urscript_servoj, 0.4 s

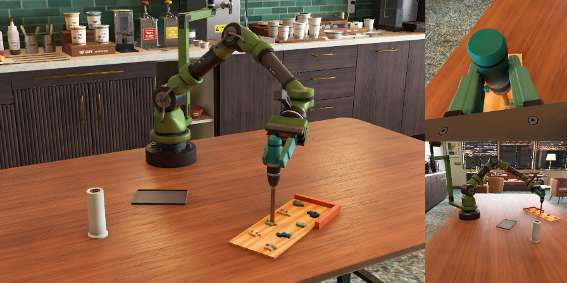R joints 4 45 -32 81 -63 59 -91, 427 -390 177, -14 -85 -51, -99 17 -1, 33. Camera 664 -1599 605, -29 91 -30, 95 31 0
servoj([0.0624, 0.7907, -0.5627, 1.4171, -1.0933, 1.0252, -1.5959])
rq_move(167)

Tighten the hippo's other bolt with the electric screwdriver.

servoj([0.0655, 0.7958, -0.5580, 1.4224, -1.0878, 1.0180, -1.5881])
rq_move(255)
